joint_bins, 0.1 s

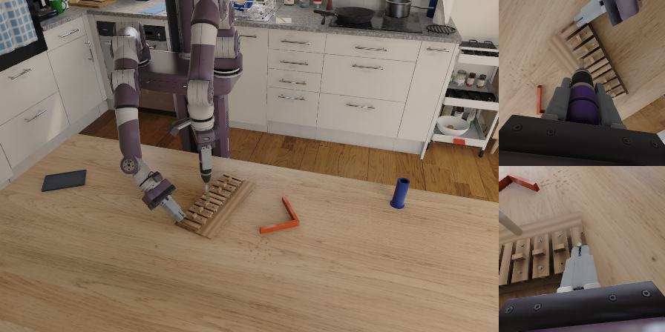R joints -23 91 9 43 97 37 47, 576 177 38, 26 76 -60, 95 -32 0, 2. L joints 8 37 18 83 0 42 113, 509 253 219, 0 0 -100, -86 -51 0, 35. Torso joints 770. Base. Camera 1397 602 876, -79 -19 -58, -23 97 0

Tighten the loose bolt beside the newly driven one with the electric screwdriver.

128 128 128 128 128 128 128 0 128 129 128 127 128 128 128 70 128 128 128 128
